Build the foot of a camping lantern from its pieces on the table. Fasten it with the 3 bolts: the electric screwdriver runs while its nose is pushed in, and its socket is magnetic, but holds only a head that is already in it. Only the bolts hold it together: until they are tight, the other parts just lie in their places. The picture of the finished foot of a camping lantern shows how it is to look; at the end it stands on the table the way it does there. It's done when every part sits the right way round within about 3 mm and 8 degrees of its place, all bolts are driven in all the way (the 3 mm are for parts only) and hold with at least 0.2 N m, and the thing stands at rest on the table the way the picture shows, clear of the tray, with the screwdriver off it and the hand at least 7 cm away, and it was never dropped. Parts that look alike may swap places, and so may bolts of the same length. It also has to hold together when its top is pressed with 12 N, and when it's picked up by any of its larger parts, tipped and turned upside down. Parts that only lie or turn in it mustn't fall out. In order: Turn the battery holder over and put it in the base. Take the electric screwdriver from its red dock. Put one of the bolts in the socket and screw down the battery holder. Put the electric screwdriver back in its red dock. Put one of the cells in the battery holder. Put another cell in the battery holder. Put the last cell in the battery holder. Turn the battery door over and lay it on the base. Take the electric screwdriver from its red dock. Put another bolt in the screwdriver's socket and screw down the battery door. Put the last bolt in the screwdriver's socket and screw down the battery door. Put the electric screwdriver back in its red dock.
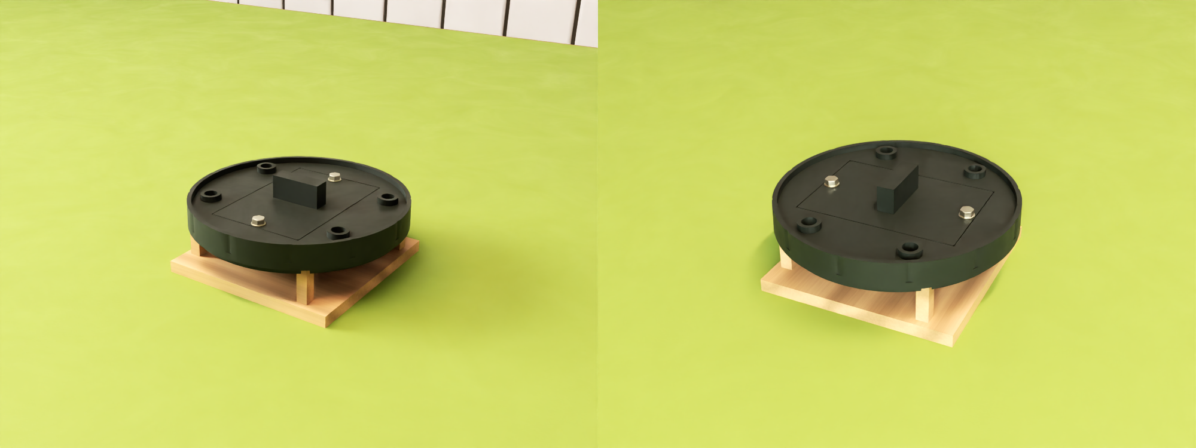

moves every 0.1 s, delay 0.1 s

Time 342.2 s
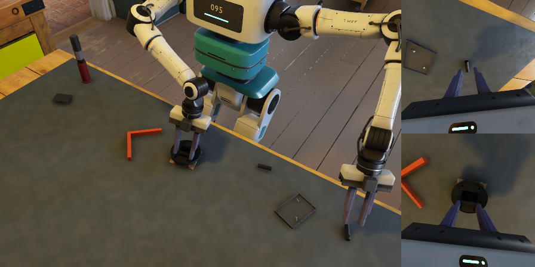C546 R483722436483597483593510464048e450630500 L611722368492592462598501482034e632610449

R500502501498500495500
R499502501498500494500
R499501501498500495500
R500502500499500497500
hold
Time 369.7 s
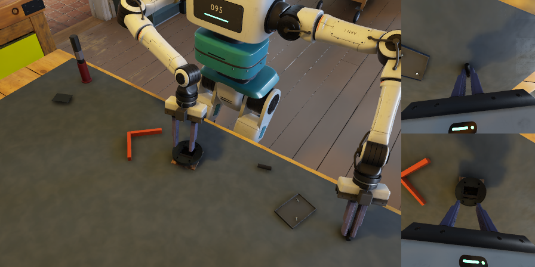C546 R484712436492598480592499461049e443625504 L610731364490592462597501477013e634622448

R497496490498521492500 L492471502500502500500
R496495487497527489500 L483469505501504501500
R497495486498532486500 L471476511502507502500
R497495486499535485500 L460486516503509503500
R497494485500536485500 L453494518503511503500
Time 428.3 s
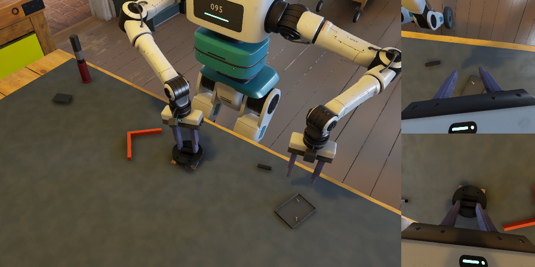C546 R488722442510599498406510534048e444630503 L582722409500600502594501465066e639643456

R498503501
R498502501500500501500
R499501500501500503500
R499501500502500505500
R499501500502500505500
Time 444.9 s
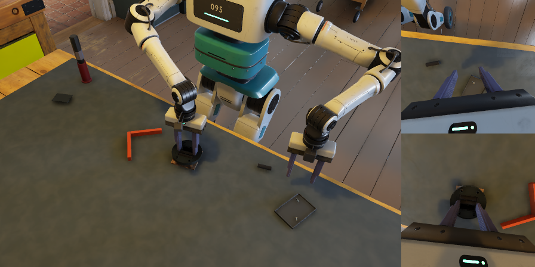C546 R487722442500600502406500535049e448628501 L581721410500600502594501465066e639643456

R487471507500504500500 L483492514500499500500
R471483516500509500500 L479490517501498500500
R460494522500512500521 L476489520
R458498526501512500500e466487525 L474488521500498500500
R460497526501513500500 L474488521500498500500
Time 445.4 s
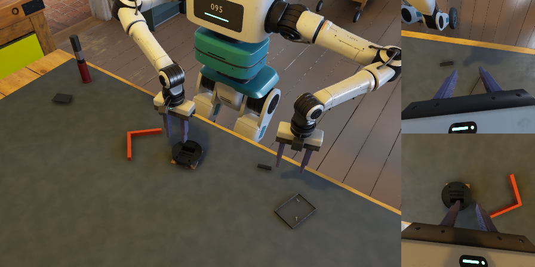C546 R476713449500600501411500546049e437620508 L571717418500600502595501468066e637639452

R459497523500513500500 L476489522501498500500
R457497521500512500500 L477493520
R456497522501513500500 L481502515500499501500
R457497524501513500500 L487511510e486486488
R457496524501512500500e478493532 L492515506
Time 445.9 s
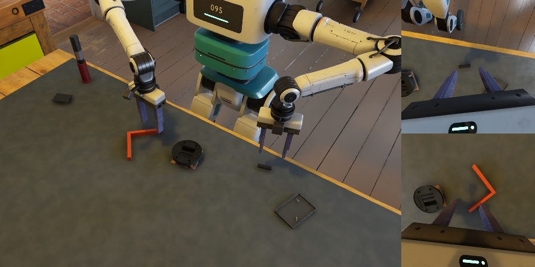C546 R450711463501600501427500568070e418615528 L558714429500600501596500471066e628623441

R456496524501513500500 L495514503e491495492
R456497525500513501500 L498511500
R457498526500512501500 L501507500
R457497525500512500500
R456498526501513500500
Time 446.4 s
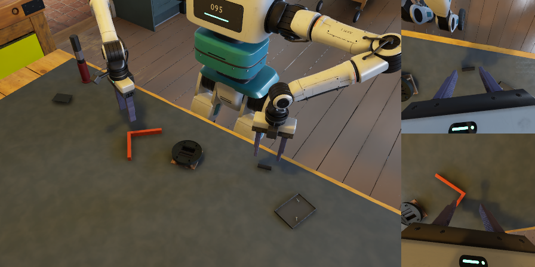C546 R426709478501600500445500584070e408613547 L557720430500600502596501471066e625622439

R456498525501513501500
R457498525501513501500e491507531
R456497525500513500500
R455497525500513500500
R455497524500512501500
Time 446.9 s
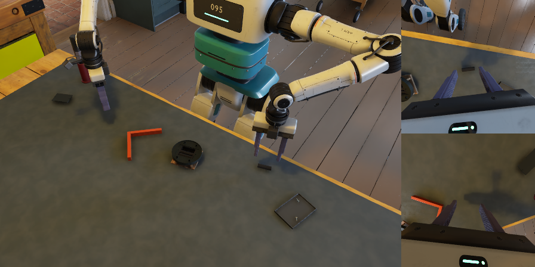C546 R401708492501600500468500595070e404616565 L557719430500600502596501471066e625622439

R455497523501512501500 L500501500500499500500
R455496524501513500500
R456497525500513500500
R456498525500513501500
R457498525500513501500
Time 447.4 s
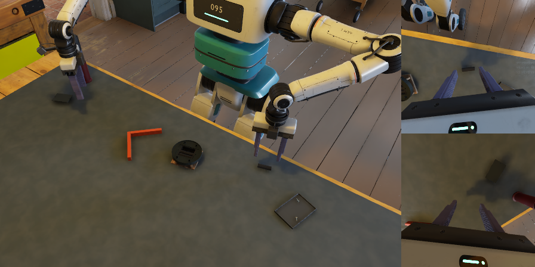C546 R376706506501600500493500600070e403619574 L556720430499600502596501472066e625622439

R457497524500512501500
R458501523500512501500
R462512521500511501500
R469523516500509500500
R480531509501506501500
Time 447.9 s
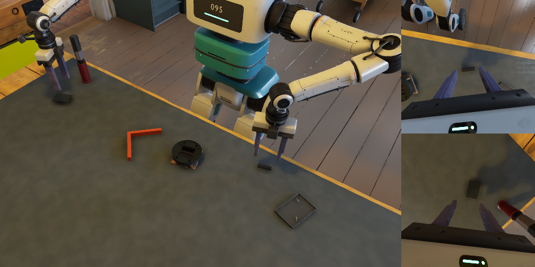C546 R354709519501600500515500599070e402624573 L557720430500600502596501472066e625622439

R489532503500503501500
R495525501
R499515501500500501500e500504495
R500506499
R500501499
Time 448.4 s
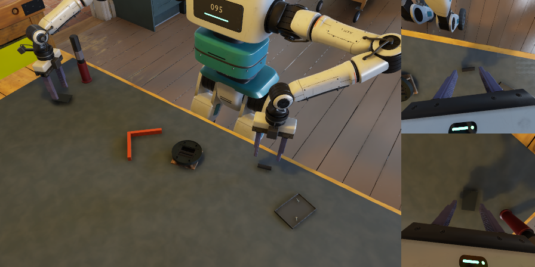C546 R350722521501600500519500598070e402629569 L556720430499600502596501472066e625621439

L500500500
hold
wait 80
L500501500500500500494
L500505500500501500500
L500509500
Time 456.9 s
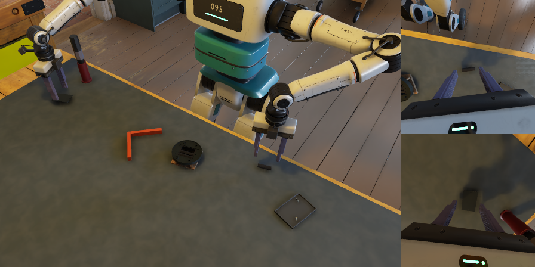C546 R350722521500600500519500598070e402629569 L556721430500600502596501471066e624621438

L501515499500501500504e490494493
L501519499500502500500
L500517499
L500512500e490496494
L500509500
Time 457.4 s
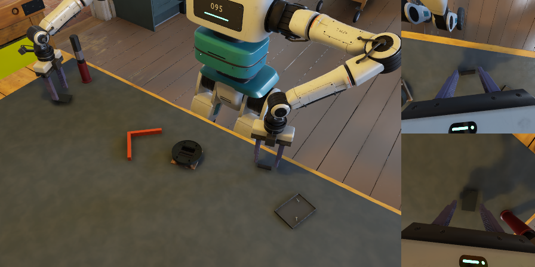C546 R350722521500600500519500598070e402629569 L557729430500600502595501469060e618618434

L499507500e491495496
L500505501
hold
hold
L500500500500500500460
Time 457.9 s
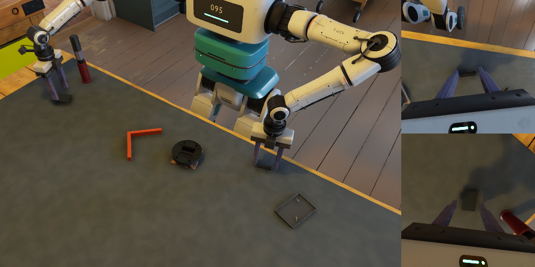C546 R350721521500600500519500598070e402630569 L557731430500600502595501469060e616617433

L500500500500500500460
L500500500500500500460
hold
L500500500500500500460
L500500500500500500490
L500500500500500500490
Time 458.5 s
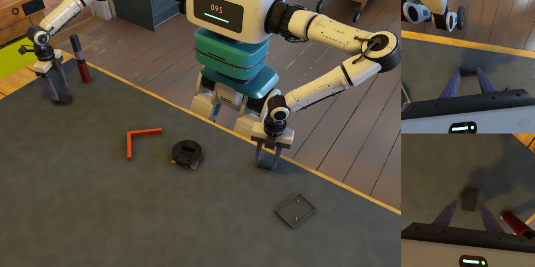C546 R350722521500600500519500598070e402630569 L557731430499600502595501469048e616617434

L500501500500500499490
hold
hold
hold
hold
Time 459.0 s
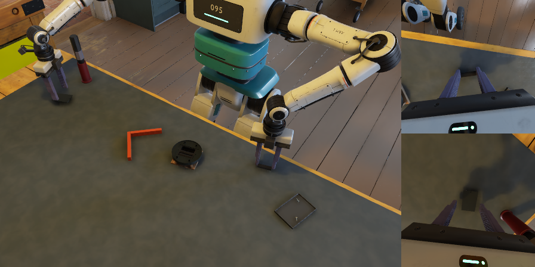C546 R350722521500600500519500598070e402630569 L557731430500600502595500469047e615617433

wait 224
R500501500500500500490 L500499500
R499503501 L499495500
R498506501 L497489500
R498510502500499500500 L495478500
R498513503 L494469500
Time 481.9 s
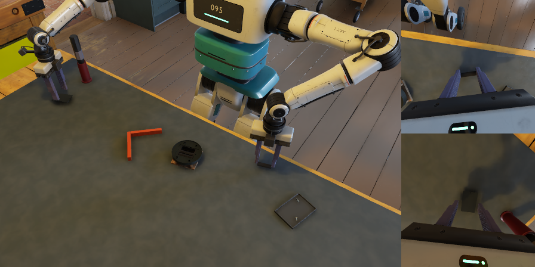C546 R349724522500600500519500598060e402631568 L555725430500600502595501469047e617615434

R498512502500499500500 L494465501
R499509501 L494465502
R500508501 L494468502
R501508501 L495472501
R500507500 L497480500
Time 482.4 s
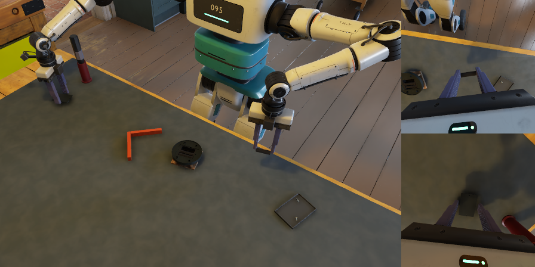C546 R349730523500600500518500598060e402634567 L552707431500600502595501469047e621611438

R500505500 L498488499
L499495499
hold
R500500500
R500500500500500500460
R500500500500500500460 L500500500
R500500500500500500460
hold
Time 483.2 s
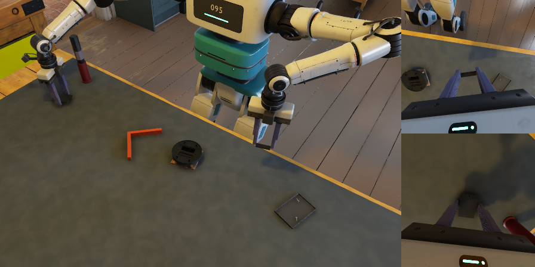C546 R349731522500600500518500598060e402635567 L551704431500600502595500469047e621610439

R500500500500500500460
R500500500500500500490
R500500500500500500490
R500500500500500500490
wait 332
L503501499500498500500
L507502498500494500500
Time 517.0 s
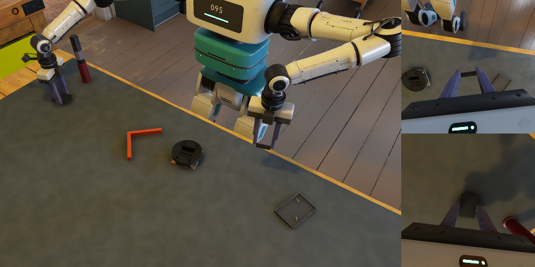C546 R349731523500600500518500598048e402635567 L552704431500600502595500470047e621610439

L515504495500488500500e520525510
L525506493500481500500
L529508492500478500500
L529509492500477499500e523576530
L531509492499475499500e514560532
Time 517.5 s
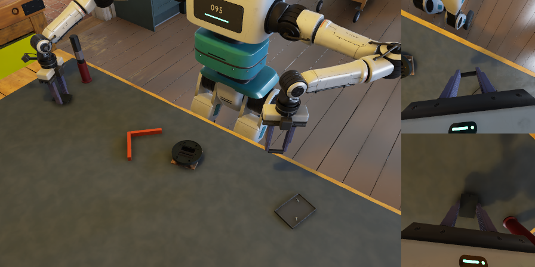C546 R349731523500600500518500598048e402635567 L564708427498600503600502505047e636642451

L530509492499471499500
L523509494499464499500
L506506497498460500500
L479502503497461502500e492505492
L462499506497465504500
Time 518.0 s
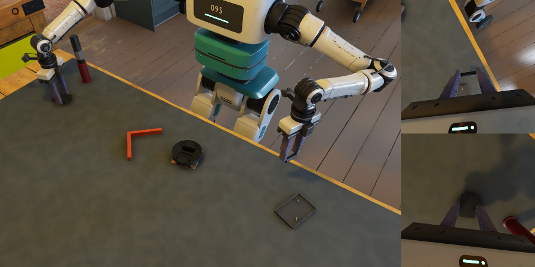C546 R349731523500600500518500598048e402635567 L569711425496600498575504566047e637656459

L461498506497470505500
L464498508498474505500e483503478
L461497509498472506500
L455496510498468507500e464534480
L452494509499467507500e458528478
